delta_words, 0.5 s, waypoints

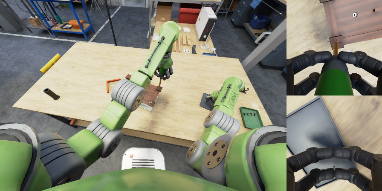R 538 701 378, 7 100 5, 55 0 -84, 0, tips 18 -6 129, 18 6 129, -18 6 130, -18 -7 130. L 115 463 445, 4 100 -1, -75 3 66, 6, tips 19 12 129, 18 -11 130, -18 -7 129, -18 10 129. Base. Camera 725, 0 84 54, 100 0 0

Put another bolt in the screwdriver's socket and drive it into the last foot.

R left 24 up 7 away 5 tipaway 3 ccw 20 tipleft 3t500503499i500495497m500494497r500506497 L right 67 up 24 tipnear 1 ccw 17 close 6t500490494i500524476m500517488r500477482 B500500500
